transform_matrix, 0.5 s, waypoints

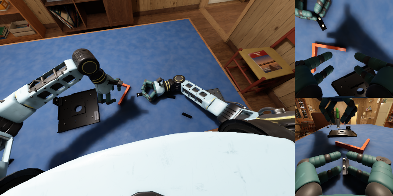R 426 -48 792, 2 99 -15, 100 -2 0, 9, tips 19 -13 109, 19 12 109, -19 15 109, -19 -13 109. L 403 88 859, -8 -15 -99, -90 44 1, 45, tips 19 29 114, 19 -32 118, -19 -32 118, -19 33 118. Base. Camera 114 -14 1359, 43 -10 -90, -22 -97 0
right matrix: 0.000 1.000 0.020 0.426 0.153 -0.019 0.988 -0.048 0.988 0.003 -0.153 0.792; gripper: 0.009; thumb: 0.019 -0.013 0.109; index: 0.019 0.012 0.109; middle: -0.019 0.015 0.109; ring: -0.019 -0.013 0.109
left matrix: -0.436 -0.896 -0.085 0.403 -0.884 0.444 -0.148 0.088 0.170 0.010 -0.985 0.859; gripper: 0.045; thumb: 0.019 0.029 0.114; index: 0.019 -0.032 0.118; middle: -0.019 -0.032 0.118; ring: -0.019 0.033 0.118
base: 0.000 0.000 0.000

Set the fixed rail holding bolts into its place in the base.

right matrix: 0.004 1.000 0.002 0.423 0.299 -0.003 0.954 -0.098 0.954 -0.003 -0.299 0.823; gripper: 0.010; index: 0.019 0.013 0.109; middle: -0.019 0.014 0.109; ring: -0.019 -0.013 0.110
left matrix: -0.077 -0.997 -0.012 0.427 -0.989 0.078 -0.126 -0.015 0.127 0.003 -0.992 0.812; gripper: 0.029; thumb: 0.019 0.021 0.110; index: 0.019 -0.023 0.109; middle: -0.019 -0.023 0.109; ring: -0.019 0.023 0.110
